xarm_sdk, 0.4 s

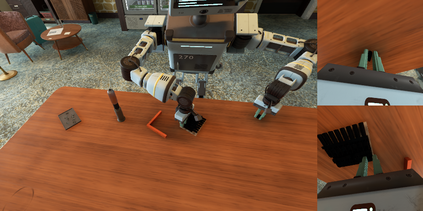R 509 -32 34, 0 0 -100, 88 -47 0, 16. L 390 390 14, 0 0 -100, -59 -80 0, 15. Base. Camera 994 -50 717, -65 -15 -74, -17 98 -5
right.set_servo_cartesian([509.1, -31.9, 34.0, -179.7, -0.1, 61.9])
right.set_gripper_position(124)
left.set_servo_cartesian([389.6, 390.3, 13.8, -179.7, -0.1, -36.4])
left.set_gripper_position(115)
base.move(0.0, 0.0, 0.0)

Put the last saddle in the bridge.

left.set_servo_cartesian([389.8, 390.5, 14.0, -179.7, -0.1, -36.4])
left.set_gripper_position(73)
base.move(0.0, 0.1, 0.0)
